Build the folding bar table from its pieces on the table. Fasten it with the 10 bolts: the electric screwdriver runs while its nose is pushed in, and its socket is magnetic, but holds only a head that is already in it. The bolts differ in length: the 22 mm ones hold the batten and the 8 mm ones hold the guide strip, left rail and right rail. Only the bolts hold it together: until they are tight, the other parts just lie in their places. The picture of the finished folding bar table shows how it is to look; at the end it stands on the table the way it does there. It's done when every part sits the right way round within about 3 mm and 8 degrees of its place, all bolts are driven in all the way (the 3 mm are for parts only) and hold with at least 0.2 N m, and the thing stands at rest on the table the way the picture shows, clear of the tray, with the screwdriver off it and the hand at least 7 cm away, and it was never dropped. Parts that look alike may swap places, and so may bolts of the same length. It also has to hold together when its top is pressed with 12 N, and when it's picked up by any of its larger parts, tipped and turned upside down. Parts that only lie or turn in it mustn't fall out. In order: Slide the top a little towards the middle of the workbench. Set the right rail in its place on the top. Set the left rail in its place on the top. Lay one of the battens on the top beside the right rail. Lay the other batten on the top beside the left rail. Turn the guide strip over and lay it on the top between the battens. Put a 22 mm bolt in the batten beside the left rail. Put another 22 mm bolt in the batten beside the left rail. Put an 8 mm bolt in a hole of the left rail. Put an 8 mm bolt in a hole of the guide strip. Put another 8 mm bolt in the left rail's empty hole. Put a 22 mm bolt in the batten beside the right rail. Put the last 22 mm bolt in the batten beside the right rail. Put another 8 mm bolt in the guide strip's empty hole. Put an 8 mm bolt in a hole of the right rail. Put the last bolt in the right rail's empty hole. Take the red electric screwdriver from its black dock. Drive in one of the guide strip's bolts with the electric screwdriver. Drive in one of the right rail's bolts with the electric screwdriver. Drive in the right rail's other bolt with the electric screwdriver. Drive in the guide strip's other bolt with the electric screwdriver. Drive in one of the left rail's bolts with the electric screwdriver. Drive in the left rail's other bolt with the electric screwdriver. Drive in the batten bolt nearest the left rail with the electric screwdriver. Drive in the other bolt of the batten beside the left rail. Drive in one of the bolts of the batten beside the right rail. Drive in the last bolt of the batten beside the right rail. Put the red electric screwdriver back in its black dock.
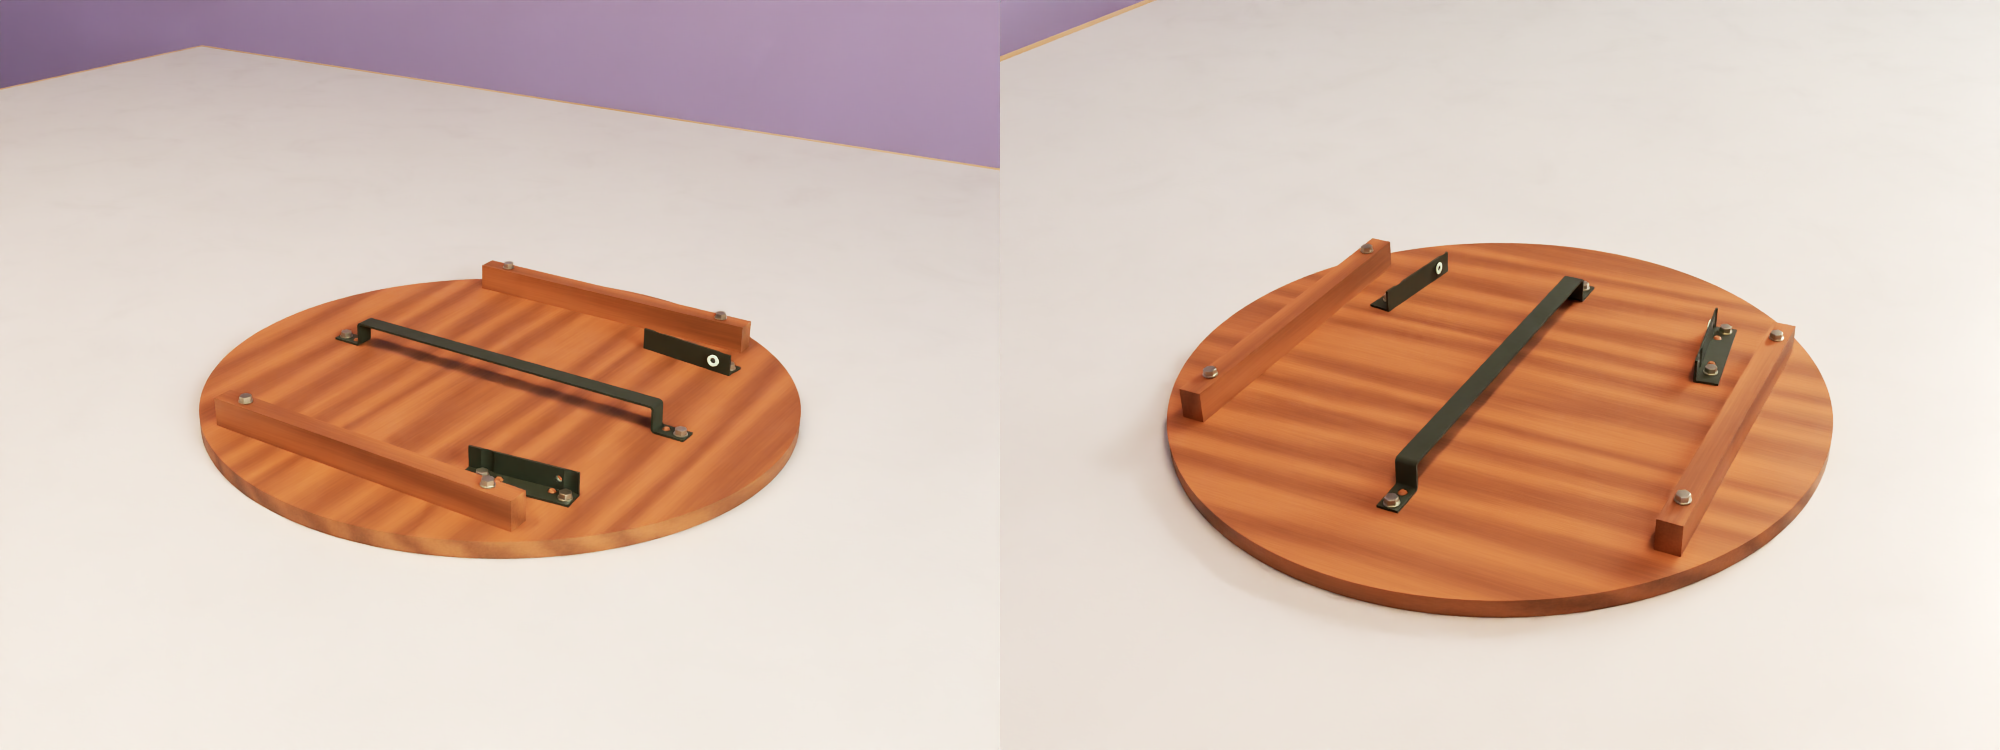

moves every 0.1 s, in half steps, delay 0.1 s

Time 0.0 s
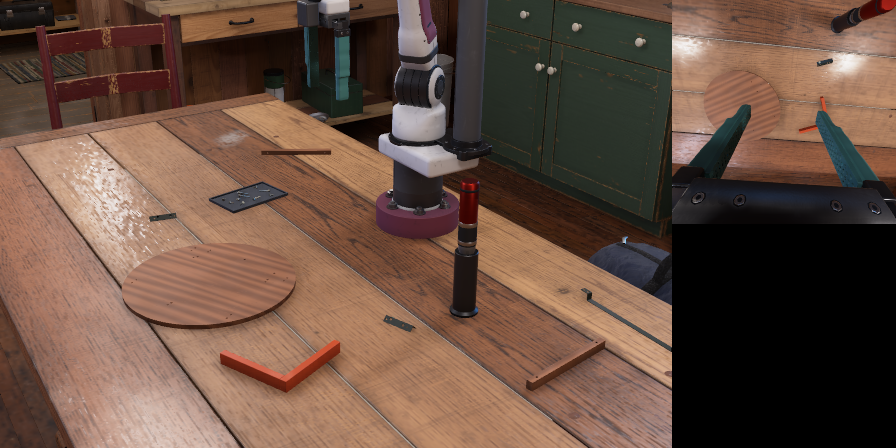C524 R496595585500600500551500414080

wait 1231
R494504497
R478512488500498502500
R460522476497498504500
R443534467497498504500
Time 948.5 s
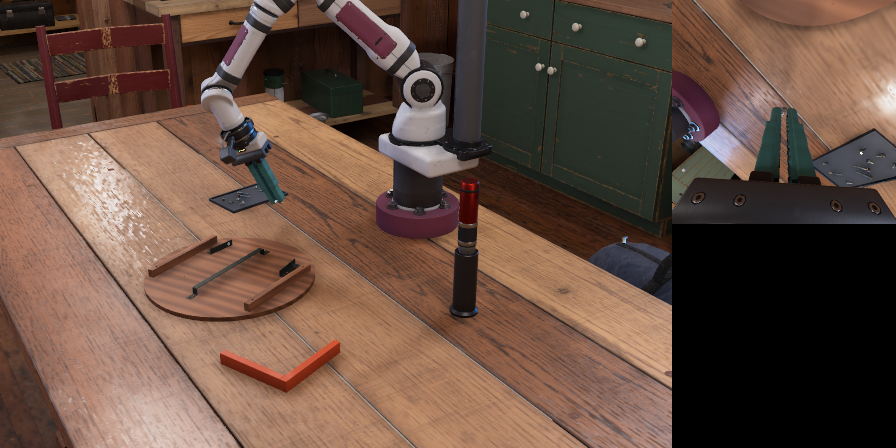C524 R468674658541591504414538533006

R459498399448498515500
R447498403452498520500
R437498411455500524500
R427496420459500527500
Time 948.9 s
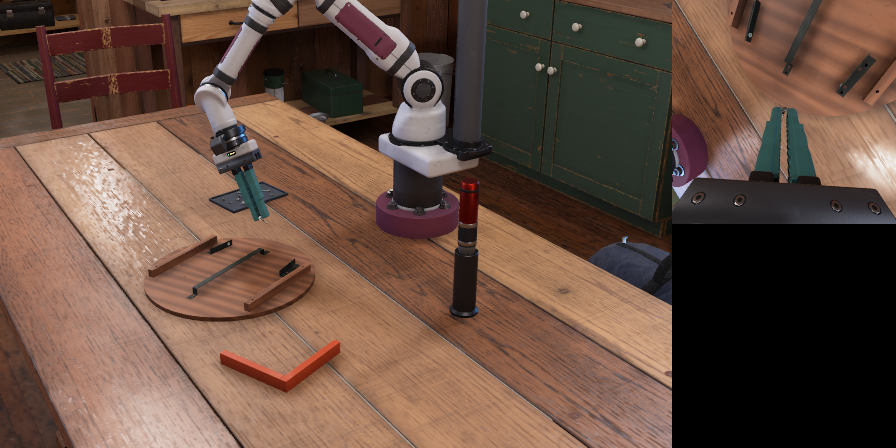C524 R460673635533590471409538515006

R420496426462500528500
R417496432466502528500
R410496437470502531500
R404496444472502533500
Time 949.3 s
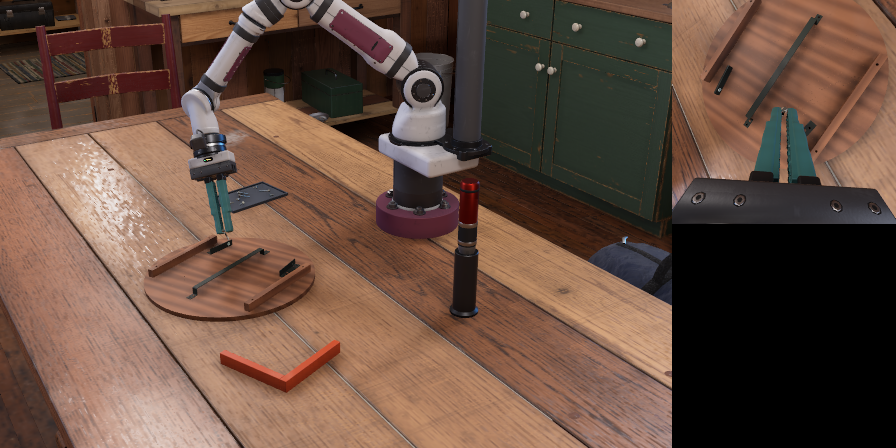C524 R443672619516584448403523506006

R403498450474504534500
R406502457476506532500
R421508465482506529500
R447516478488504520500
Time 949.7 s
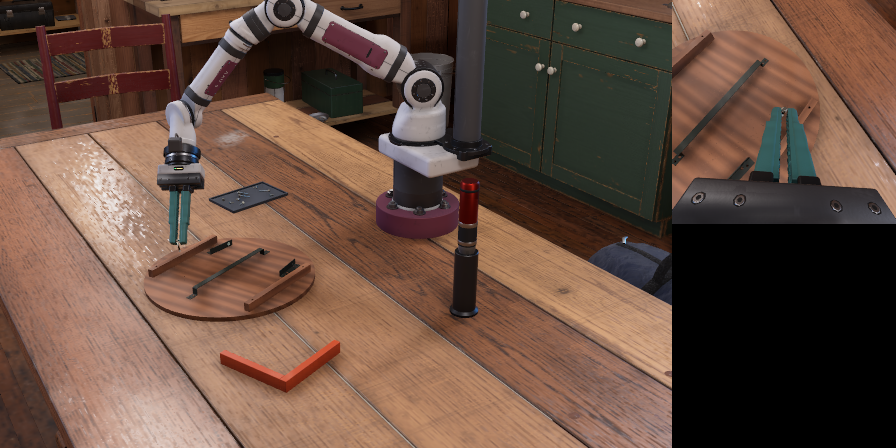C524 R423672608498574433400502505006

R472518489494504511500
R489510496
hold
R500500500500500502500
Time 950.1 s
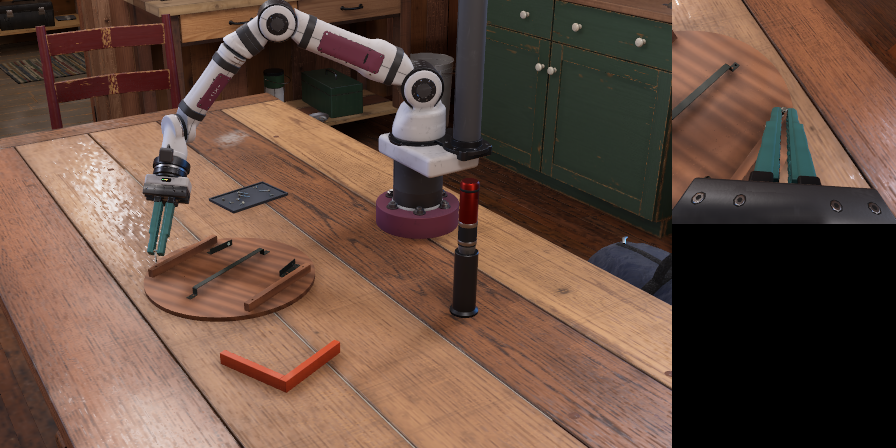C524 R415675605489570429401492508006

hold
hold
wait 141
R498504500499500496500
R498508500499500494500
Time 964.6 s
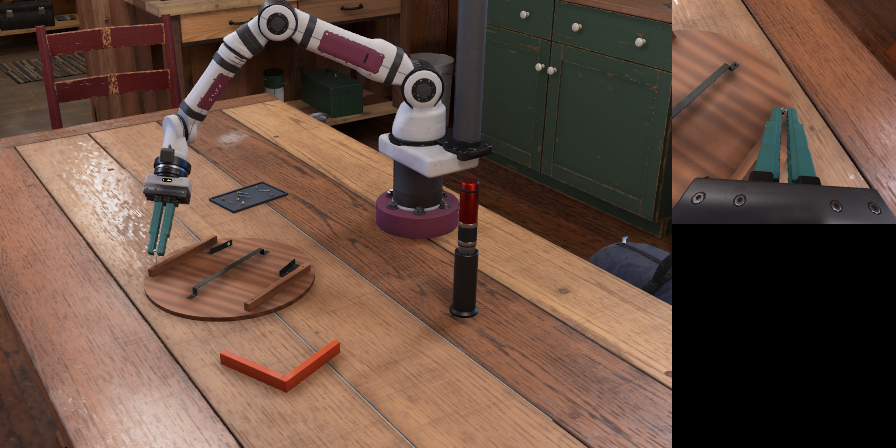C524 R415675605488569429401491508006

R500508500
hold
hold
hold
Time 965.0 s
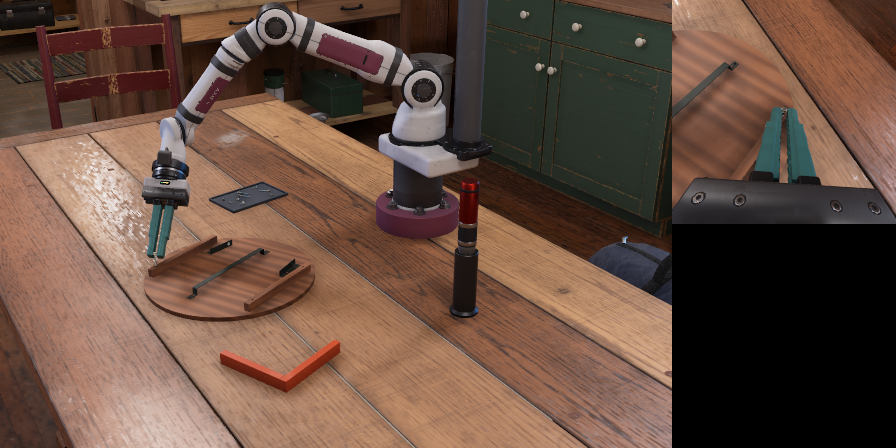C524 R415677605490569429400494508006

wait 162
R500500500498500502500
R500500498494498509500
R498500498494498513500
hold
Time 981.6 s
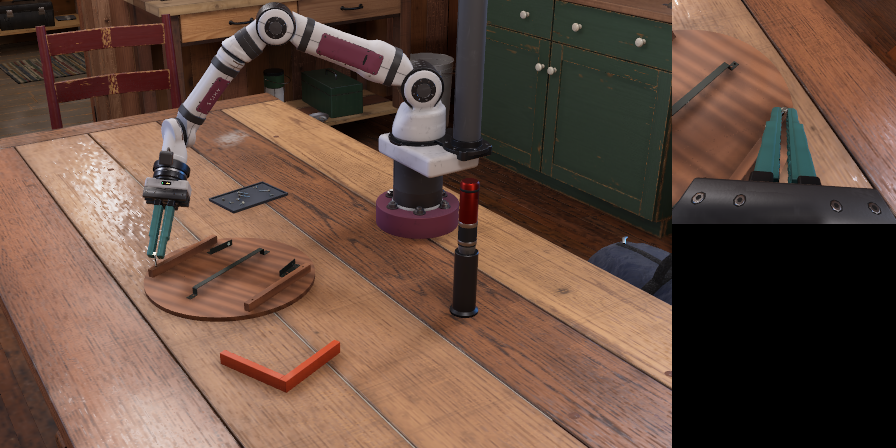C524 R415676604489568427401491507006

R500498500498500502500
hold
R500500500
hold
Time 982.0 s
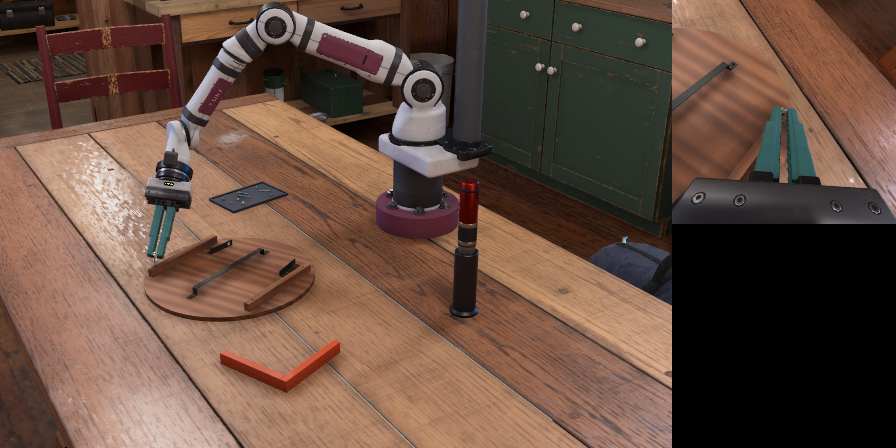C524 R415676604487566426401488507006

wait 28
R500500500506500501500
R500500498510502502500
R500500498508502501500
hold
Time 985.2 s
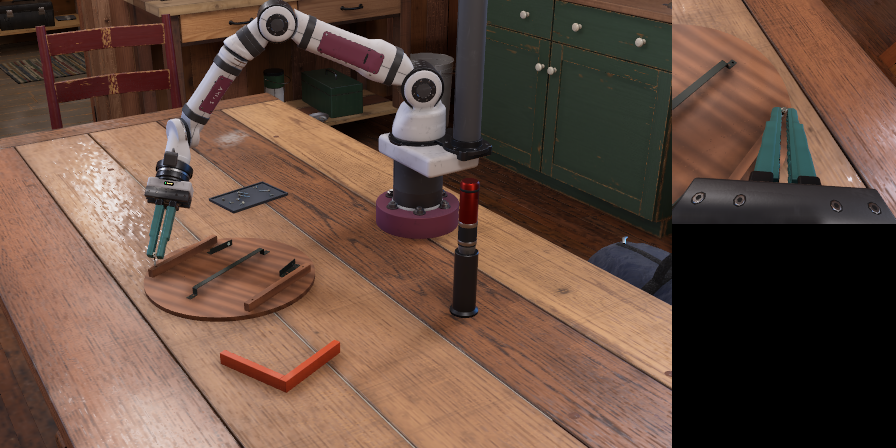C524 R415676604485569429401487508006

hold
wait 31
R502500500500500498500
hold
R500500500
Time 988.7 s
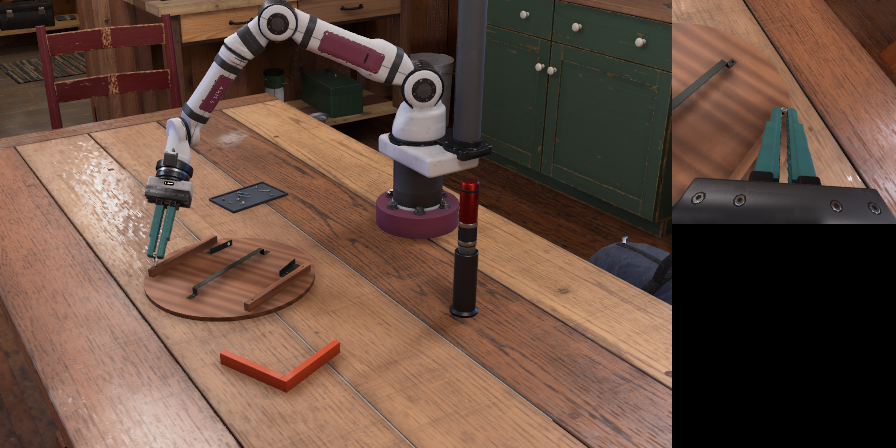C524 R415676604486569429401487508006

hold
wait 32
R500502500
R500504500
R500504500
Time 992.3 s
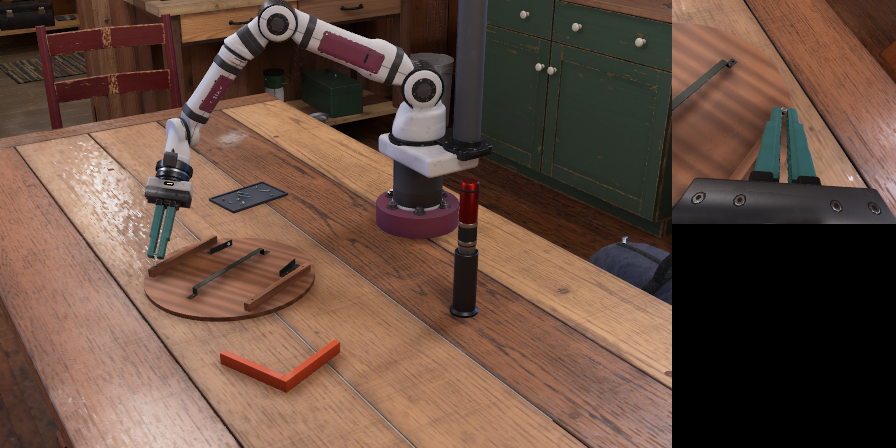C524 R415677604486569429401488508006

hold
R500504500
hold
R502506500
R500500500
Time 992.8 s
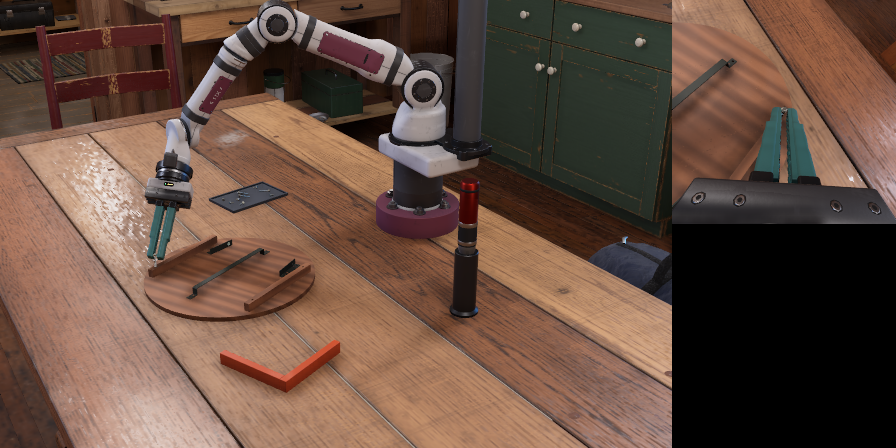C524 R415677604486569429401488508006

hold
hold
hold
hold
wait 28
